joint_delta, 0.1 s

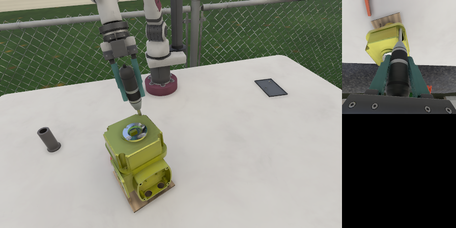R joints 26 14 98 4 58 -53, 432 -139 271, 40 10 -91, -4 100 9, 35. Camera 866 -125 561, -74 15 -65, 22 97 -4

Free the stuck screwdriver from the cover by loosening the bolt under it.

R512515475507542405491
